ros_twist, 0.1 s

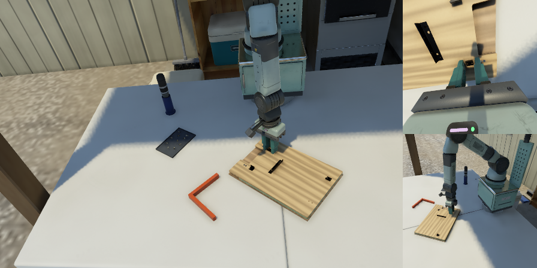R 367 -24 794, 0 0 -100, -62 -78 0, 24. Camera 1205 -51 1654, -72 -19 -67, -10 98 -16

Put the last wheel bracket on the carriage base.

twist: {linear: {x: 0.000, y: 0.000, z: 0.051}, angular: {x: 0.00, y: 0.00, z: 0.00}}
gripper: {position: 0.024}
